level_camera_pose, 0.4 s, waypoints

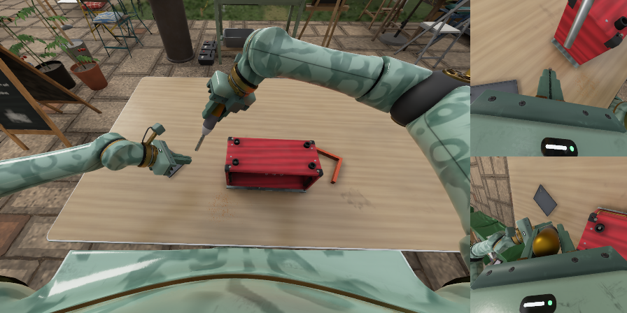R -64 313 343, -60 80 5, 77 56 30, 34. L -168 467 287, 59 73 34, 54 -5 -84, 2. Base. Head 0 57. Camera 591, 0 84 54, 100 0 0
R484578336440580505577556530034 L458617322559573534554495416002 B500500500 E500500

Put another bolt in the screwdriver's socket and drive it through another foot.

R481582335440580506577556529024 L459616321561572534549500413000 B499499500
